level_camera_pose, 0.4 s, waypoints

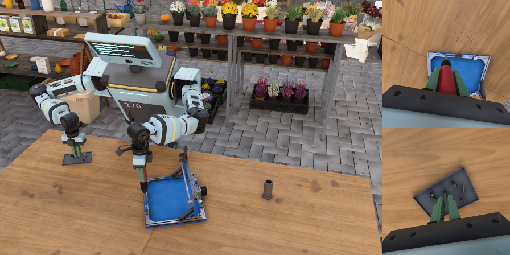R -625 1157 1617, 0 100 2, 99 0 -16, 11. L -218 990 1216, 0 100 -4, 1 4 100, 31. Base. Camera 1190, -1 53 85, 100 2 0
R344789654500600502599500484011 L445747554500600496501504600031 B500500500

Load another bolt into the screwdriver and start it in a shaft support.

L445748554500600496501504600000
